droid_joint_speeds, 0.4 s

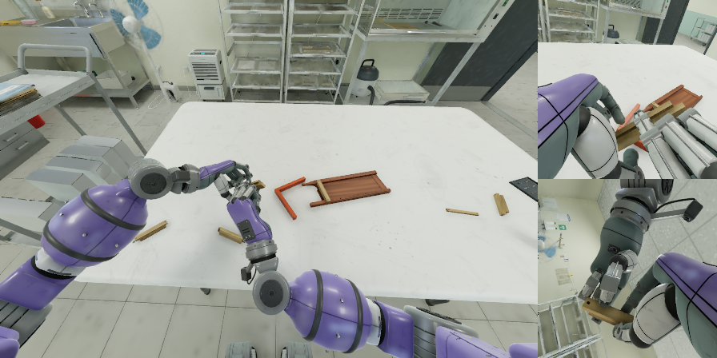R joints 39 21 -73 115 -88 -59 47, 436 43 949, 97 -17 -15, 23 65 73, 6, tips 16 32 125, 16 60 126, 7 45 63, -10 43 56. L joints 44 44 -28 118 70 -52 34, 448 55 918, -19 -69 -70, -95 31 -4, 21, tips 16 -21 107, 17 -71 107, 6 -43 71, -10 -42 62. Torso joints 430. Base. Head 0 50. Camera 164 0 1307, 64 0 -77, 0 -100 0

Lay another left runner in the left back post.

[0.00, 0.00, 0.00, 0.00, 0.00, 0.00, 0.00, 1.00, 0.000, 0.000, 0.000, 0.000, 0.000, 0.000, 0.000, 0.000, 0.000, 0.000, 0.000, 0.000, 0.02, 0.04, 0.04, 0.00, 0.08, -0.02, -0.02, 0.78, 0.000, 0.000, 0.000, 0.000, 0.000, 0.000, 0.000, 0.000, 0.003, 0.000, 0.000, 0.000, 0.000, 0.000, 0.000, 0.000, 0.00, 0.00]
